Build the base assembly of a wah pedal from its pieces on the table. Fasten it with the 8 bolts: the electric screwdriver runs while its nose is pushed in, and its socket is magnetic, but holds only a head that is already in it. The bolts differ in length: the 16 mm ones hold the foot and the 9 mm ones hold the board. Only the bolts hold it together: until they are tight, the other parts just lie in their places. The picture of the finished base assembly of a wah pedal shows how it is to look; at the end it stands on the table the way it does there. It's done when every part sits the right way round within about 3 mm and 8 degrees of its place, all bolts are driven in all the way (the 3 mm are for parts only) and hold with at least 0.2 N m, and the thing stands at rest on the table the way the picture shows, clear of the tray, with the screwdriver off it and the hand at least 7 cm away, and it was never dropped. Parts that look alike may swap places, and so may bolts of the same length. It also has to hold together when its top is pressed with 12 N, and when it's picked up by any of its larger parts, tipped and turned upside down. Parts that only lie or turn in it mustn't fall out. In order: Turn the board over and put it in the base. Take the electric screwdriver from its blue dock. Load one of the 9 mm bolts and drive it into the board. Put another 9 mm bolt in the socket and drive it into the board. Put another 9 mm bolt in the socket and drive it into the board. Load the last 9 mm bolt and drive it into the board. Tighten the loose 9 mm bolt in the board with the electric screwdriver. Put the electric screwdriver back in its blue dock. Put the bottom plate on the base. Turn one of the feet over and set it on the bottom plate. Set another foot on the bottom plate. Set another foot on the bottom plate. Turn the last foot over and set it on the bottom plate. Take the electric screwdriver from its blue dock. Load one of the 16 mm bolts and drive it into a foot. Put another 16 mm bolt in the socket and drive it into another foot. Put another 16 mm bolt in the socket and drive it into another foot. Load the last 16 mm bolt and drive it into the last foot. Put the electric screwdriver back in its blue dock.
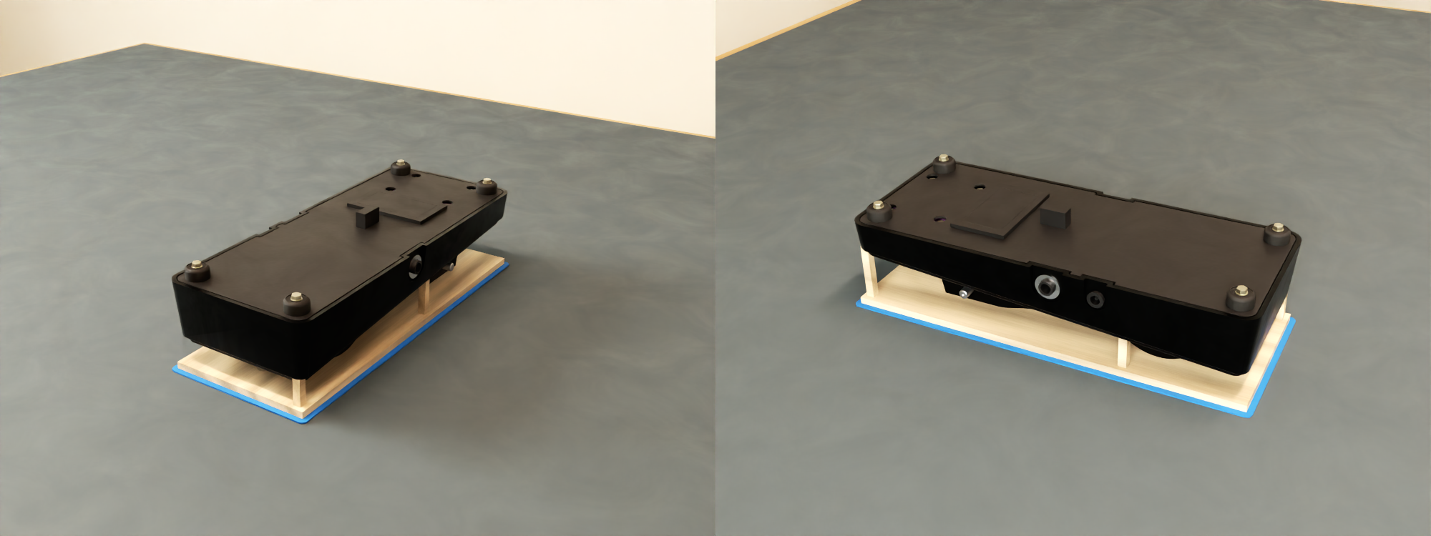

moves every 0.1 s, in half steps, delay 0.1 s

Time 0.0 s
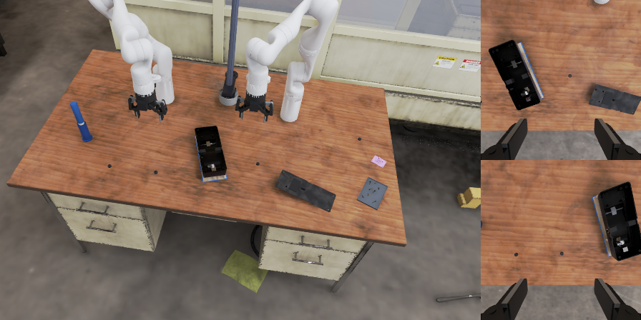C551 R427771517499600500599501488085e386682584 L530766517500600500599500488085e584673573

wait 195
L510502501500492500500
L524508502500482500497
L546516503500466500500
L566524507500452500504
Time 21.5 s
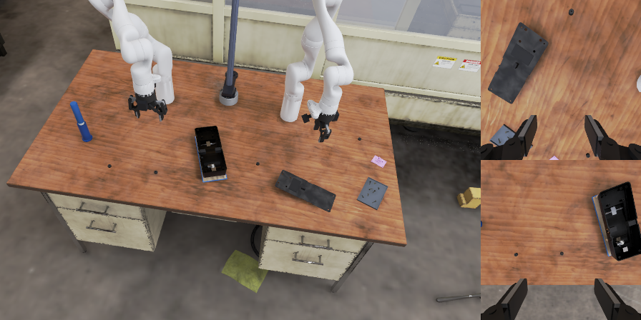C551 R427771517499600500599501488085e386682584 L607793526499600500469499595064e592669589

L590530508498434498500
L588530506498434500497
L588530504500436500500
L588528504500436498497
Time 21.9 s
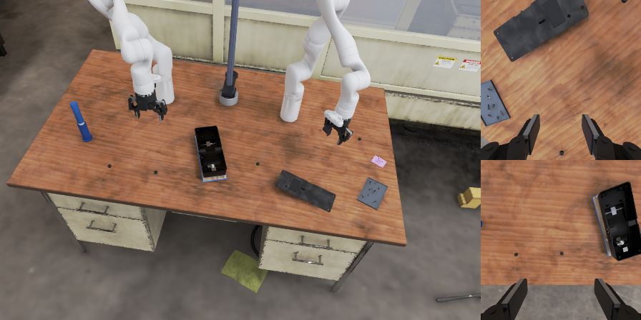C551 R427771517499600500599501488085e386682584 L625800528499600500428499570057e598671582

L588528506500436498500
L588528508500434500500
L588528508500434500500
L585528510500436498495
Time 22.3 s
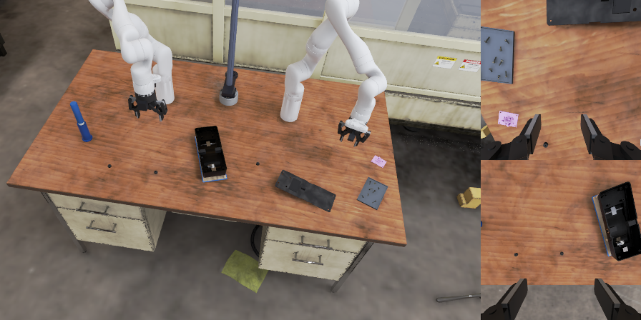C551 R427771517499600500599501488085e386682584 L643806529499600500404499528054e606675574

L585530510500436498500
L585530510498436498500
L588532508498436498500
L588530508500436500493
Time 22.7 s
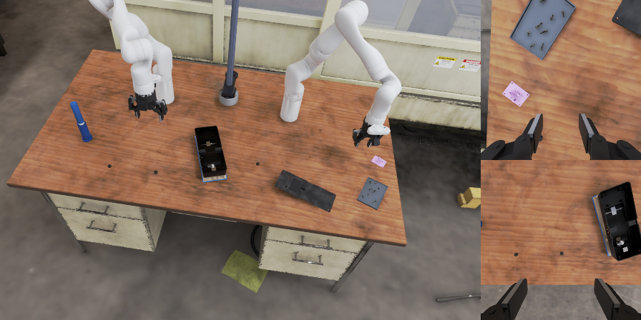C551 R427771517499600500599501488085e386682584 L659811531500600500401500487049e612678568

L588530508500434500500
L588530508500434498500
L584536508500438498500
L582544510500440500500
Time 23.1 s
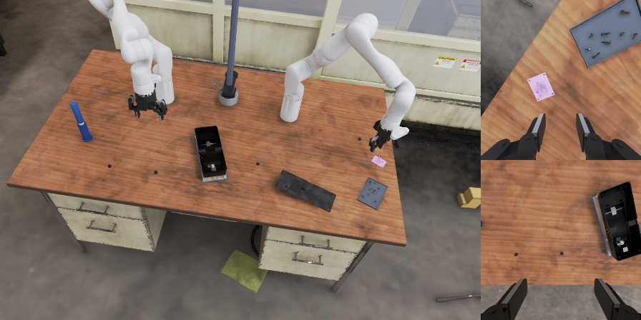C551 R427771517499600500599501488085e386682584 L679819533500600501421501439042e625688558

L566550507498452500500
L544554503498468498500
L522546500500484498500
L508536501
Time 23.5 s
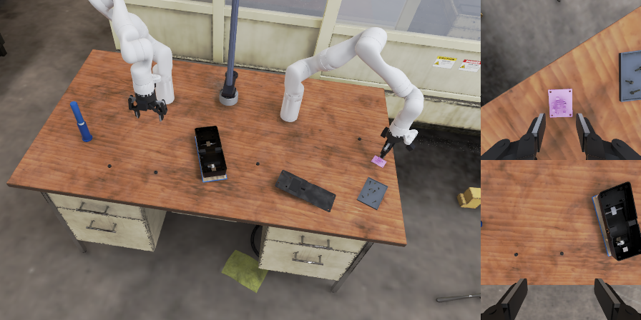C551 R427771517499600500599501488085e386682584 L689829534500600500440500420042e634697552

L502520500
L498508500
hold
hold
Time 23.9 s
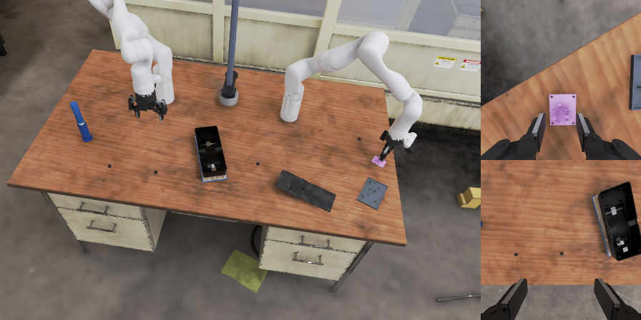C551 R427771517499600500599501488085e386682584 L690832534500600501440501420042e635698552

hold
hold
L500500500
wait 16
L494508506
L485518513498498500500
L483526515
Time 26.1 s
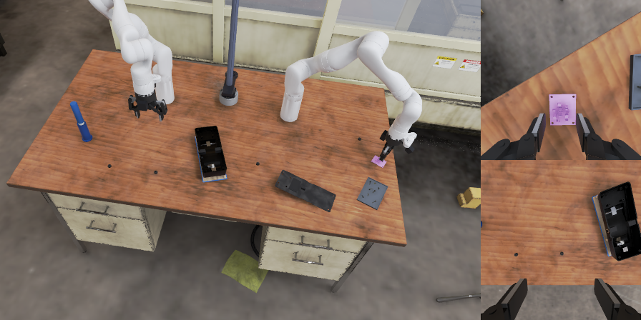C551 R427771517499600500599501488085e386682584 L689833535501600500440501420042e636698552

L487528511500498500500
L492526505
L496522502
L500510500
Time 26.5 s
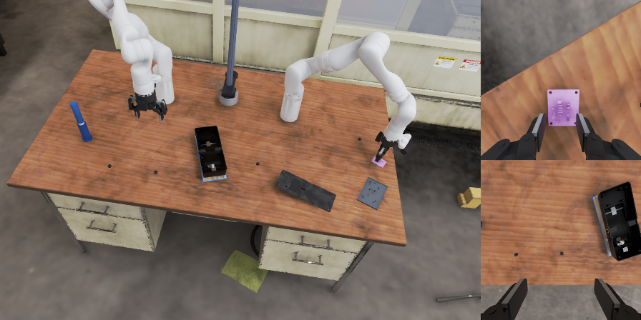C551 R427771517499600500599501488085e386682584 L686838537500600500441500419042e637699552

hold
hold
L498500500500500502480
hold
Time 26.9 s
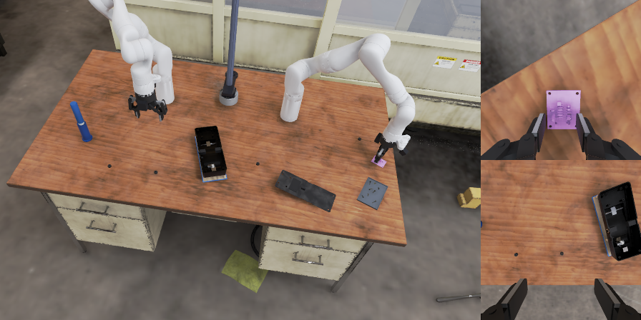C551 R427771517499600500599501488085e386682584 L686839537500600500441500419042e637700551

hold
hold
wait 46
L500498500
L500486500
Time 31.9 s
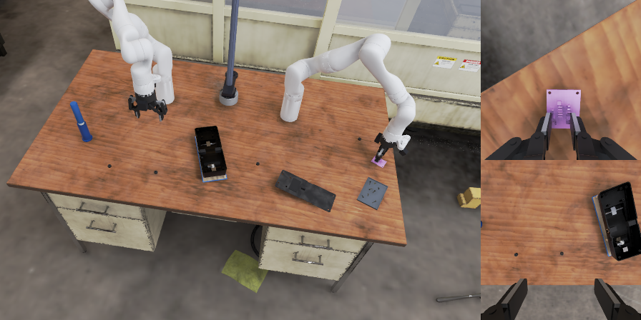C551 R427771517499600500599501488085e386682584 L686839537500600500441500419025e638700551

L498468498
L480448493500498504500
L455438489501496510500
L431442483503494516500
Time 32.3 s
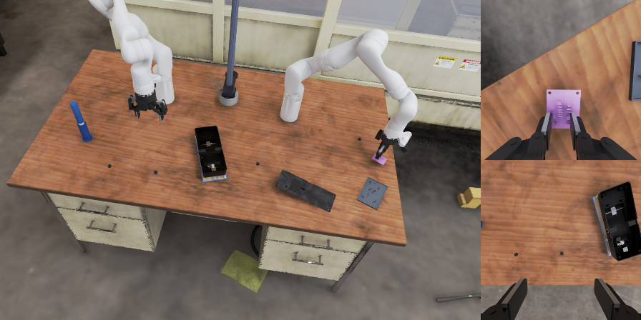C551 R427771517499600500599501488085e386682584 L683832536498600500442498419025e635697553

L415456480505494520500
L403470477504492524500
L400476475504492526500
R504502496500508496500 L398478475506492527500
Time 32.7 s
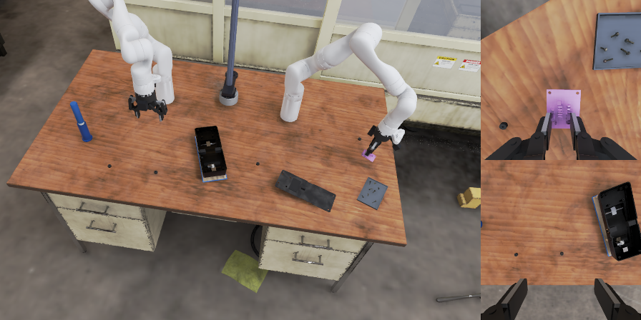C551 R427771517499600500599501488085e386682583 L663822531481598502447491415025e626691554

R513504493499520490500 L398478475506492527500
R523506488499534482500 L396478474506492527500
R531508486502546476500 L396480474506492527500
R535510482504554472500 L394480474506494527500
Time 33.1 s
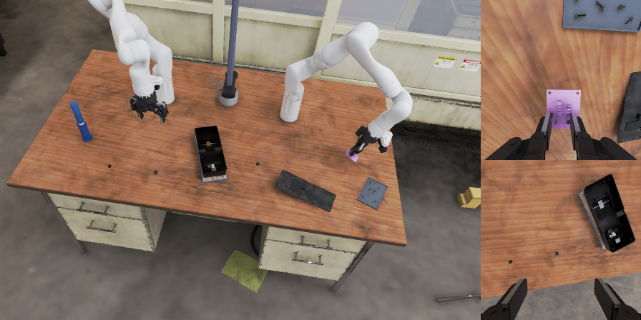C551 R431773515511599500594490466085e384682584 L641818525464593504454486412025e622690552

R537512483506556470497 L402480475506492527500
R539512483508556469500 L402480473506492527500
R539512483512556467496 L404480473508494525500
R541512483517556465500 L402478473508494525500
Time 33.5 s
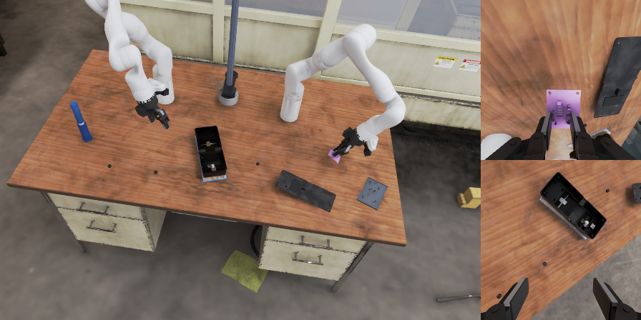C551 R439775511531595498569476431081e381684584 L621813520448585506462483409025e619691549

R539510481519556465500 L402476475508494527500
R539510481521554465500 L402476475508494527500
R539510481523552466500 L400476471508494525500
R539512483527550466500 L400474469508494525500
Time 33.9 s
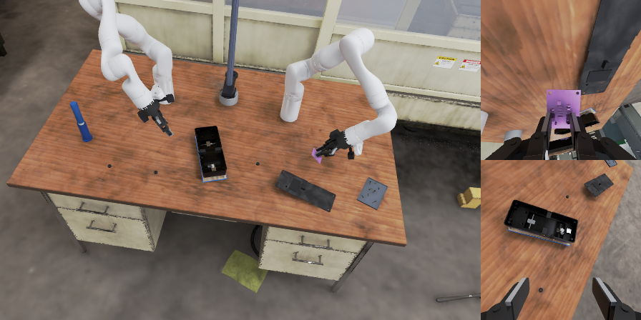C551 R448777507551586495530477408081e377687581 L600808514433574509469483407025e617692546

R537510481531548466503 L400474471508494527500
R539510483533546464503 L400476473508494525500
R539510481535546464497 L398476475510494525500
R539510481537542465500 L400476475508494525500
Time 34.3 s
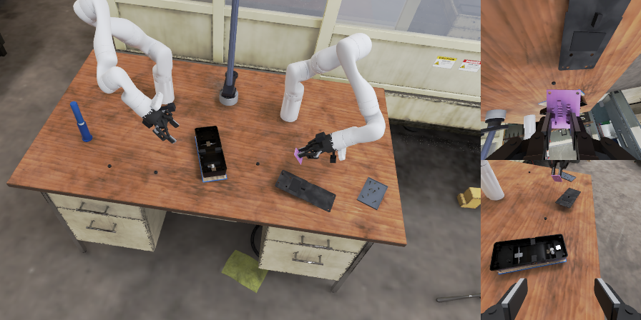C551 R455779504567574494497494400084e373691578 L581803509423563510474484405025e615694542

R541510481539540465493 L404480475508494525500
R539512481541538465500 L402478475510496525500
R539510481543536463500 L402478473510496525500
R537512481545532463500 L402474473510496525500
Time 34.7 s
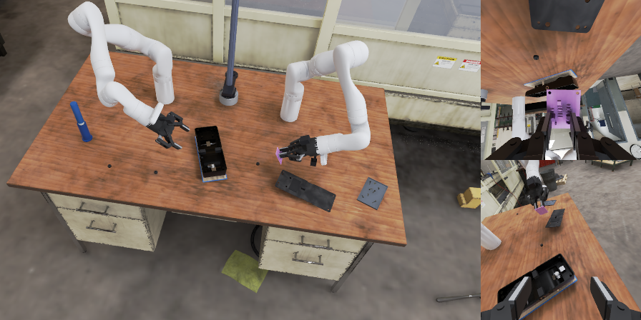C551 R464782499583556491470531410077e366701569 L558798502412545512481487403025e611699535

R537510481547530463495 L402474475510496525500
R539508483547526463500 L400472473510496525500
R537508483549524463500 L400472473510496525500
R537508483551522464500 L402474473510496525500
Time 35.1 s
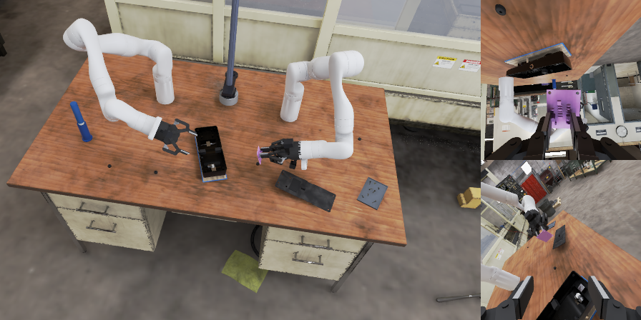C551 R472784495593536490467568434072e360714560 L537792497405528513484492402025e607704529

R537508481553520464500 L404478475510496525500
R537508481553516464500 L408480475510496523500
R539508481553512464500 L410478475508498523500
R541508483551508466500 L422480474507498521500
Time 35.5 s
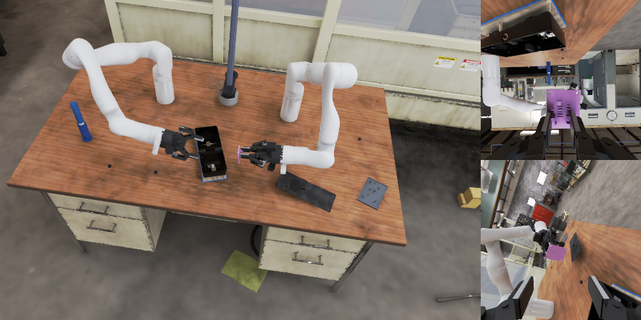C551 R479786492598518489479591465072e358726553 L520788492402513513486497401025e603710523

R545508485546506467500 L435486479507498517500
R549506485536504475500 L455490485505498512500
R551504488523502482500 L469492490503498508500
R547500493513500491500 L484498495
